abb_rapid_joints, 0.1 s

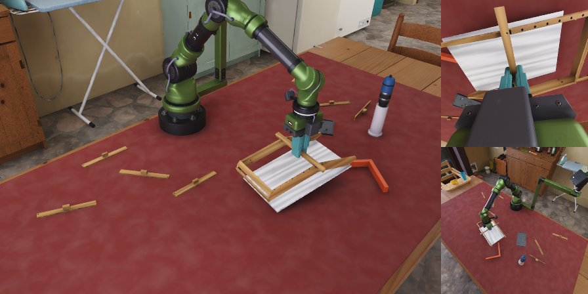R joints -1 34 6 86 -23 71 1, 478 40 108, 0 -1 -100, -22 -98 1, 10. Camera 985 -755 771, -59 56 -58, 69 73 1
MoveAbsJ [-0.9,34.3,5.5,85.7,-23.3,71.1,0.7], vmax, fine, tool0;
g_MoveTo 10.4;

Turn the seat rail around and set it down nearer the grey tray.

MoveAbsJ [-3.6,32.8,2.2,87.9,-20.4,69.7,15.9], vmax, fine, tool0;
g_MoveTo 0.0;
